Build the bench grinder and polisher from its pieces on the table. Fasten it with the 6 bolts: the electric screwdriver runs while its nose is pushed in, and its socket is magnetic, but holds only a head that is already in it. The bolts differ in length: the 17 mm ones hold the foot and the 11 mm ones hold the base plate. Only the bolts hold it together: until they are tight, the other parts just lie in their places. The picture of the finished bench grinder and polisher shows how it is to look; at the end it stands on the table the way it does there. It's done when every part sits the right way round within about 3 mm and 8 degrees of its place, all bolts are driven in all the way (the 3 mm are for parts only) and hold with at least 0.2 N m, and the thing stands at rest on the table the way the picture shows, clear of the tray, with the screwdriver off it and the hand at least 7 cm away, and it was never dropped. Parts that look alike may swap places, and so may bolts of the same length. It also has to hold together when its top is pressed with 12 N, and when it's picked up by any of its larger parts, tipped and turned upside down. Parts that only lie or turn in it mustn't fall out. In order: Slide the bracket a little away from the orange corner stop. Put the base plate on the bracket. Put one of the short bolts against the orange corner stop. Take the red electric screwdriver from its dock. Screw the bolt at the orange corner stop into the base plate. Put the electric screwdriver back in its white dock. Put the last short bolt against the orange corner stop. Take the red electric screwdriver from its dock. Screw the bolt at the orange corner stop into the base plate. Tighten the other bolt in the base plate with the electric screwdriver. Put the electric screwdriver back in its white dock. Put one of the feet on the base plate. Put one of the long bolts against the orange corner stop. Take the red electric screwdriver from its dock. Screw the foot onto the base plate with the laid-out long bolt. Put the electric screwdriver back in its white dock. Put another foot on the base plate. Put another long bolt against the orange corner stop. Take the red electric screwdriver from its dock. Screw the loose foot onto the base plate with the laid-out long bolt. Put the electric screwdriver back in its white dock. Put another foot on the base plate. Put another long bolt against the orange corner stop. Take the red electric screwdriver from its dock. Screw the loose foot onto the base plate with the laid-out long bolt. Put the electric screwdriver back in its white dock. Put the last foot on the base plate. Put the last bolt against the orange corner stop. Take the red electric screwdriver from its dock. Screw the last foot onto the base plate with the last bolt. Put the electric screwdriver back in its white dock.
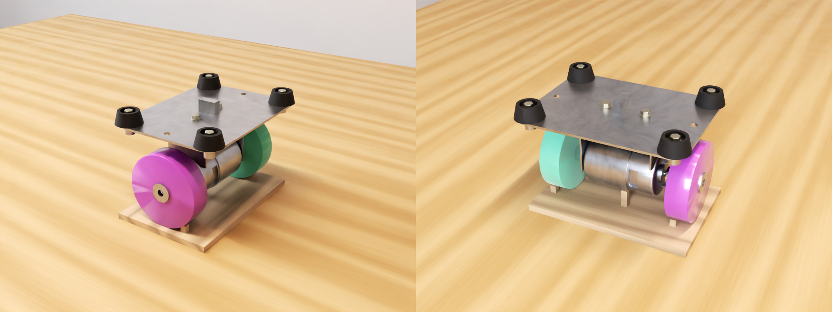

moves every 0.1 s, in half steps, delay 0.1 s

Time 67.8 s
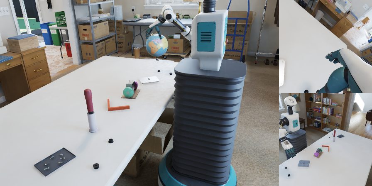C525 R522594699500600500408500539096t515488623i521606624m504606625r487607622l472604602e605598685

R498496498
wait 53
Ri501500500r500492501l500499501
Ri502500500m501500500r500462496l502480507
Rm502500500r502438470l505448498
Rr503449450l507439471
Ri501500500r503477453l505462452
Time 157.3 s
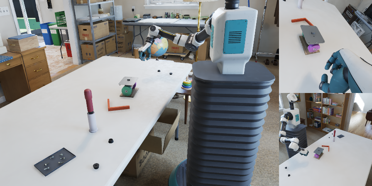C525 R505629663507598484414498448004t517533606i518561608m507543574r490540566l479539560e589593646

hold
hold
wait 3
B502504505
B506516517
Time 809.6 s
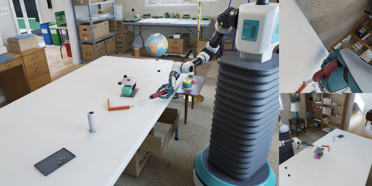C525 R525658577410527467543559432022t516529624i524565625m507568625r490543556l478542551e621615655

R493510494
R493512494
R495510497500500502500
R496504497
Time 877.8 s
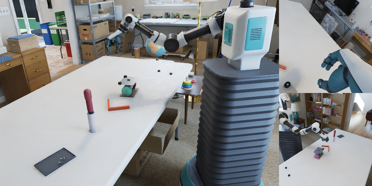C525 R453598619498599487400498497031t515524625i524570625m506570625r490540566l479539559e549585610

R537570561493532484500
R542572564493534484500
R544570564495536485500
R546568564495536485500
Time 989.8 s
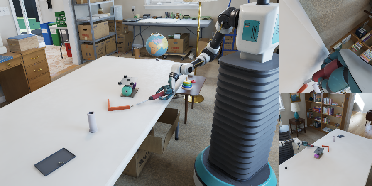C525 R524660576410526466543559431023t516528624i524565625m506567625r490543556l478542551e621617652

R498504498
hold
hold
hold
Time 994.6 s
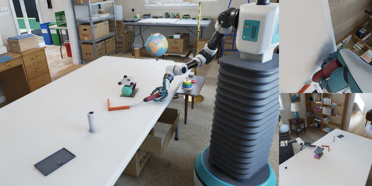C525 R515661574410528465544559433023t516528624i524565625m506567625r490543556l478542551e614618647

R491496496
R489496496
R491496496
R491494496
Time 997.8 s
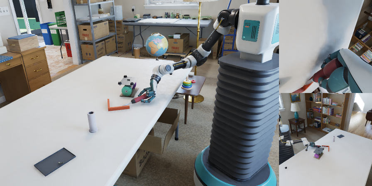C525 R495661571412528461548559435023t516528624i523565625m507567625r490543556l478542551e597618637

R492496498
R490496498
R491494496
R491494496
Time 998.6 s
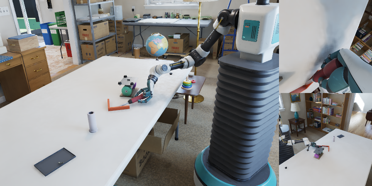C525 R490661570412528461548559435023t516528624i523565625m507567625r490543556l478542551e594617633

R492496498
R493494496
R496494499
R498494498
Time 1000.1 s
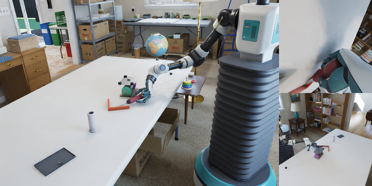C525 R488661570412528461548559435023t516528624i524565625m507567625r490543556l478542551e592617632

R504496499500496502500
R502496500500494502500
R499496504500494500500
hold
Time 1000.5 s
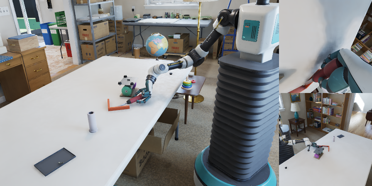C525 R488661570413527458549559436023t516529624i524566625m507567625r490543556l478542551e591616632

R498496500
R498496498
R499494496
R499496494
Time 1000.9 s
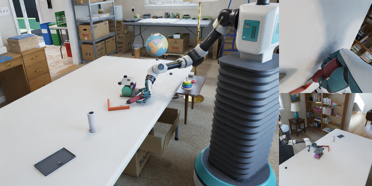C525 R488661570414528457550559437023t516529624i524566625m507567625r490543556l478542551e591616632

R500496490
R500496490
R498496489
hold
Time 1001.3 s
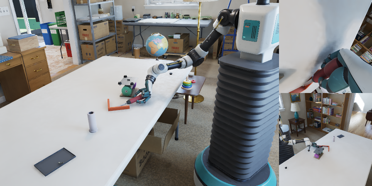C525 R488661569414528458550559437023t516529623i524566625m507567625r490543556l478542551e591617631

R495496493
R495496495
R495496495
R493496494
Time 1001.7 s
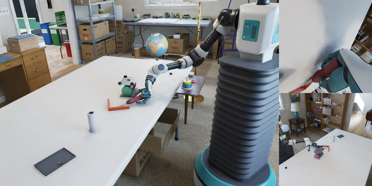C525 R488661569414528458550559437023t516529623i524566625m507567625r490543556l478542551e591617631

hold
R493496494
R493496494
hold
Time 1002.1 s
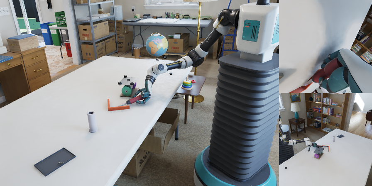C525 R488661569414528458550559437023t515529623i524566625m507568625r490543556l478542551e590617630

R491496494
hold
R491494492i498491497
R489494492
Rt501516495
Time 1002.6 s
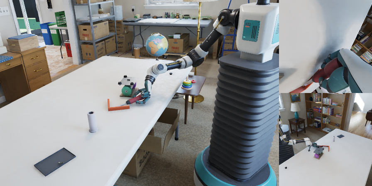C525 R487661569414528457550559437023t515529623i523565625m507568625r490543556l478542551e590617630

R501496496
hold
hold
Rt502516495
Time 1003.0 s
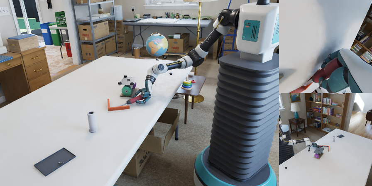C525 R488661569414528458550559437023t515529623i523566625m507568625r490543556l478542551e591617630

hold
R497496495
hold
R497494493
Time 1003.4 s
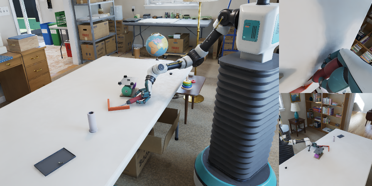C525 R488661569414528457550559437023t516529623i523566625m507568625r490543556l478542551e591617630

R503492495
R507486497
R507480506
R510472512
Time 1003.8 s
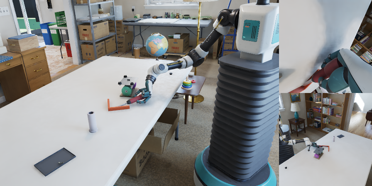C525 R488660569414527458550559437023t517529623i523566625m507567625r490543556l478542551e591616632

R512462513
R510462510t500517495
R507476506i499491498
hold
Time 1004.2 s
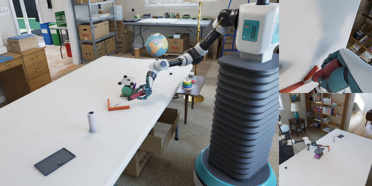C525 R490654572414528457550559437023t517529623i523566625m507567625r490543556l478542551e592614638

Rt499516495
hold
hold
hold
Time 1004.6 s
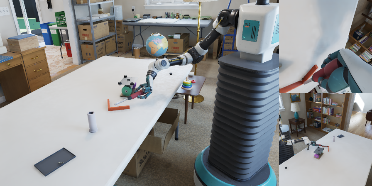C525 R490654572414528457550559437023t517529623i524566625m507567625r490543556l478542551e592614638

hold
hold
hold
hold
hold
hold
hold
hold
hold
hold
hold
hold
Rt499516495
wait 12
Rt499516495
hold
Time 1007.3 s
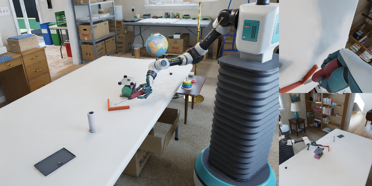C525 R490654572414528457550559437023t516529623i524566625m507567625r490543556l478542551e592614638

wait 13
Rm499489496
hold
hold
hold
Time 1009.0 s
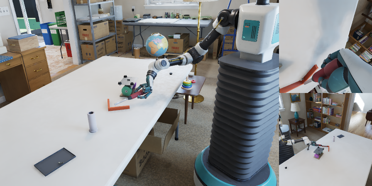C525 R490654572414528457550559437023t516529623i524566625m507567625r490543556l478542551e592614638

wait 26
Rt498516496
hold
R505498497500502502500t499516495
R507504493500504502500
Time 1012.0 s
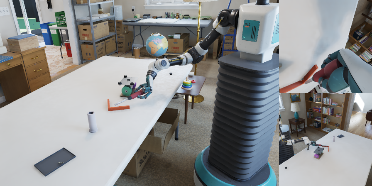C525 R490654572414527458550559436023t515528624i524565625m507567625r490543556l478542551e592614638

R511510486500508502500
R510514482500510502500t501516495
R510516482500510502500
R509512486500508502500
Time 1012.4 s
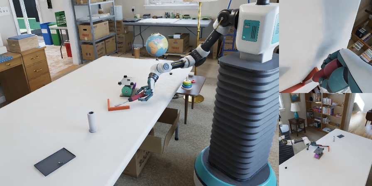C525 R491658569411526463545559433023t515528624i524565625m507567625r490543556l478542551e596619633

R506510489500506502500
R503508495
R501504496
R500502498
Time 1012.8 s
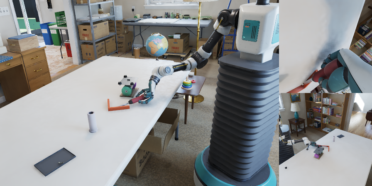C525 R492661567410526465543559432023t515529624i524565625m507567625r490543556l478542551e597620630

hold
hold
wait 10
Rt501516495i498491497
hold
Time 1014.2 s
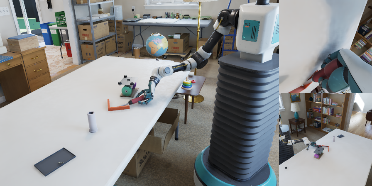C525 R492661567410526465543559432023t515529624i524565625m507567625r490543556l478542551e597620630

hold
hold
hold
hold
hold
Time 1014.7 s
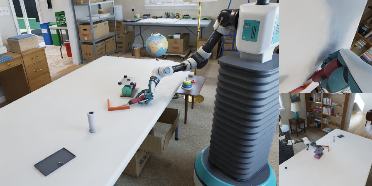C525 R492661567410526465543559432023t516529624i523566625m507567625r490543556l478542551e597620630

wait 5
Rt500516495
R503494496
R501492494498498498500
R500492492
R500494492
R499496494
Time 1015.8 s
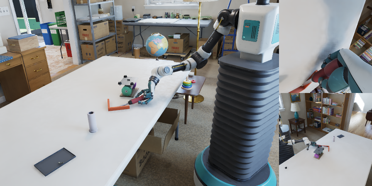C525 R491661566410527465544558432023t516529624i523566625m507567625r490543556l478542551e596620629

R499494496
R498494498t499516495
R498496498
hold
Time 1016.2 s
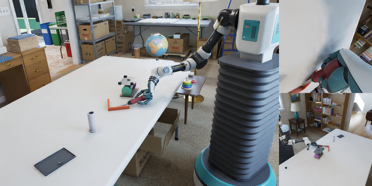C525 R490661566410526465544559432023t516529623i523566625m507567625r490543556l478542551e596620628

R500496498
R500496498
R498496498
hold
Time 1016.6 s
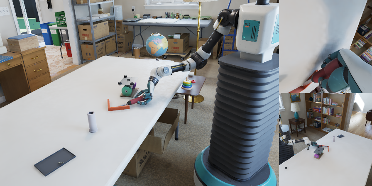C525 R490661565410527465544558432023t516529623i523566625m507567625r490543556l478542551e595620627

R498494500
R496496499
hold
R495496497
hold
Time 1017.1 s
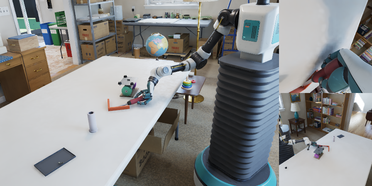C525 R490661566410527465544558432023t516529623i523566625m506567625r490543556l478542551e595620627

R495494497
R493494496
hold
R493496496
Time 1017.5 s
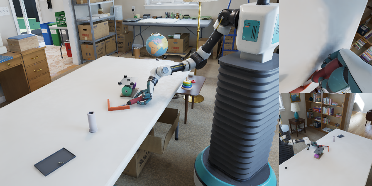C525 R489661566410527465544558432023t516529623i523566625m507568625r490543556l478542551e595620627

R493494496
R493494496
hold
R493496496
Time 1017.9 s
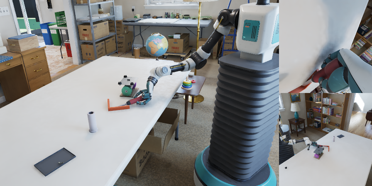C525 R489661565410527465544558432023t515529623i523566625m507568625r490543556l478542551e594620626

hold
R493496494i499491498
R491494496
R491494496
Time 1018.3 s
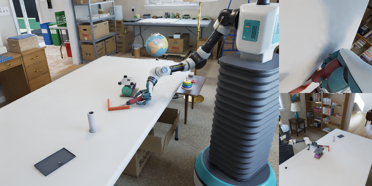C525 R488661565410527465544558432023t515529623i523565625m507568625r490543556l478542551e594620626

R491494496
hold
R489494496
hold
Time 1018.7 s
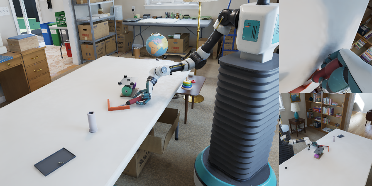C525 R488661565410527464545558432023t515529623i524565625m507568625r490543556l478542551e593620626

R489494496t501516495
R501496496
R501496496
hold
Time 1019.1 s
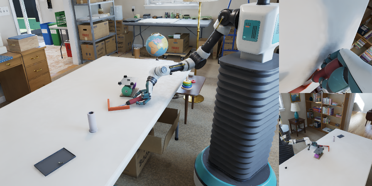C525 R489661566410527464545558432023t515529623i524565625m507568625r490543556l478542551e594620626

hold
hold
hold
hold
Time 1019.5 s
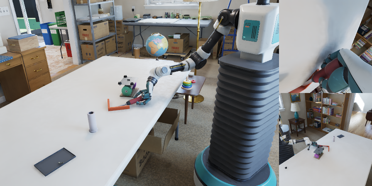C525 R488661565410527465544558432023t515529623i524565625m507568625r490543556l478542551e594620626

R496494497
R500490498
R506486501t501516495
R507478506
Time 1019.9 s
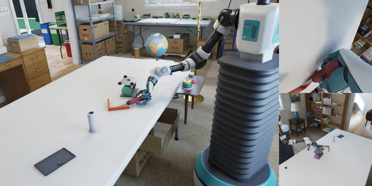C525 R489661566410527465544558432023t515529623i524566625m507568625r490543556l478542551e594620627

R510470512
R511462515
R512464513
R507474506
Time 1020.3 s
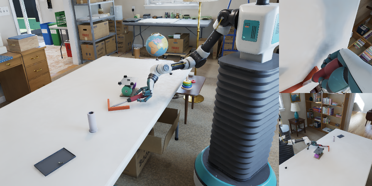C525 R490655568410527464544558432023t516529623i524566625m507568625r490543556l478542551e595618633

hold
hold
hold
R502496498
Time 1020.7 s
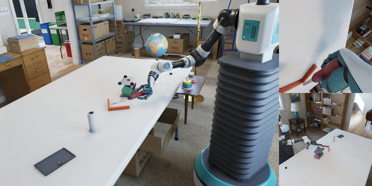C525 R491654568410527464544558432023t516529623i524566625m507568625r490543556l478542551e595618634

hold
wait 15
Rt501515496i498490497
hold
hold
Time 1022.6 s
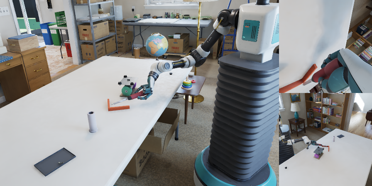C525 R491654568410527464544558432023t516528623i523566625m507567625r490543556l478542551e595618634

Rt500516495
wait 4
Rt499516495
hold
hold
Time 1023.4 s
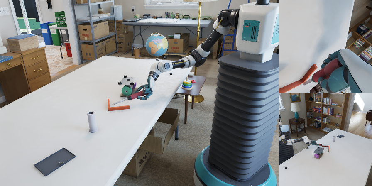C525 R491654568410527464544558432023t516528623i523566625m507567625r490543556l478542551e595618634

hold
hold
hold
Ri499491497
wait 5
R502490498
R502486498
R502478500
